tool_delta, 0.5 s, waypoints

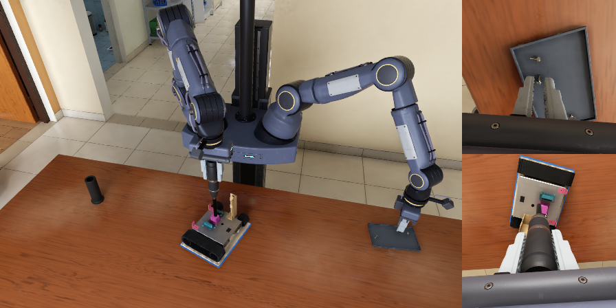R -61 645 709, 0 100 0, -97 0 24, 32. L 553 881 711, 0 100 1, -48 1 -88, 12. Base. Camera 915, -1 62 78, 100 1 0

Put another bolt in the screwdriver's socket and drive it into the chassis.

R500500499500500500468 L505500492500500499500 B500500500
